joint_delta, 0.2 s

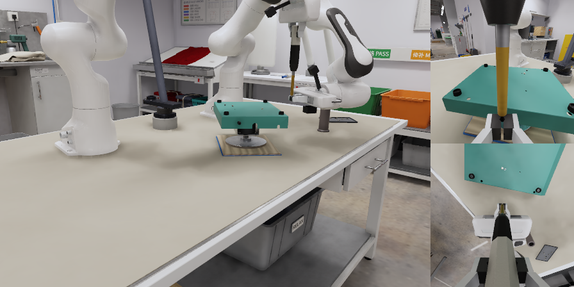R joints -3 28 63 92 -26 73 7, 499 121 371, 2 4 -100, -83 56 0, 28. L joints 4 38 0 111 63 104 27, 504 128 162, -56 -83 -2, -83 56 0, 3. Camera 1067 -963 345, -61 74 -28, 77 64 2

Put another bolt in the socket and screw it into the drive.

R500501499503499498501472 L500498500501501500501503
